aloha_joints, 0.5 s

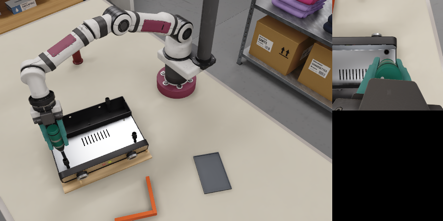R joints 0 55 49 -7 83 -98, 568 70 167, 11 28 -95, 93 -36 0, 34. Camera 692 695 970, -44 -48 -76, -75 66 1
[-0.003, 0.959, 0.858, -0.115, 1.451, -1.706, 0.43]

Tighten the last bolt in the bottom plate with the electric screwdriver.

[-0.059, 0.828, 0.949, -0.342, 1.444, -1.603, 0.00]
